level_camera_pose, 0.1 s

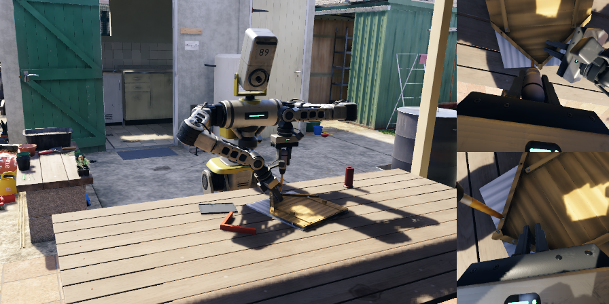R 228 630 1675, 53 82 23, 40 0 -92, 11. L 246 496 1739, 0 100 0, -91 0 -41, 32. Base. Camera 666, 1 25 97, 100 -3 0
R557658669553582523540500408011 L561624685500600500409500459032 B500500500

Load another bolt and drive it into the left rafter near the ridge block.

L561625685500600500409500459022
